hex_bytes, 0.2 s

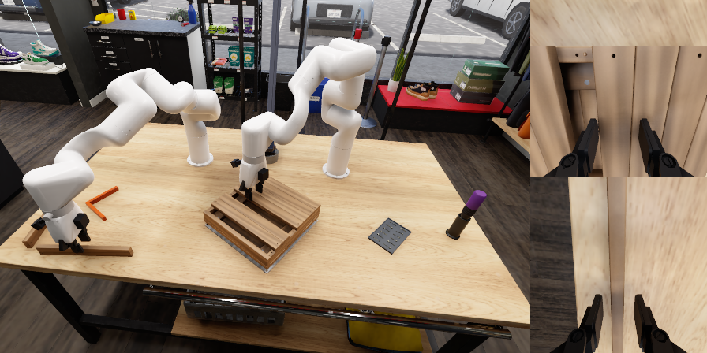R -580 744 570, 0 100 0, 1 0 100, 36. L -24 693 776, 1 100 1, 65 -1 76, 47. Camera 807, 2 63 78, 100 -3 0

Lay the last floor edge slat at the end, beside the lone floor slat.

7F47FC88F80080080097E8007FF8008008008007CA
